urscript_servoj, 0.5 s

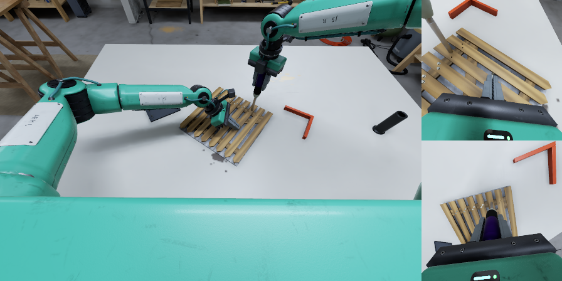R joints 114 29 -127 92 -68 67 91, 635 -181 172, 0 -1 -100, -64 -77 1, 29. L joints 74 22 -99 91 -74 38 -45, 536 -102 36, -12 -70 -71, -99 17 0, 2. Torso joints 587. Base. Camera 122 1 603, 52 0 -85, 1 -100 0
servoj([1.9932, 0.5112, -2.2172, 1.5977, -1.1951, 1.1622, 1.5849]) # right
rq_move(187) # right
servoj([1.2947, 0.3762, -1.7298, 1.5900, -1.2924, 0.6679, -0.7932]) # left
rq_move(251) # left
set_torso([0.587])
set_base([0.000, 0.000, 0.0000])

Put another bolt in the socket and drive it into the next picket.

servoj([1.9841, 0.5120, -2.2191, 1.5960, -1.1975, 1.1537, 1.5832]) # right
rq_move(255) # right
servoj([1.2935, 0.3729, -1.7332, 1.5843, -1.2950, 0.6683, -0.7913]) # left
rq_move(255) # left
set_base([0.000, 0.000, 0.0001])
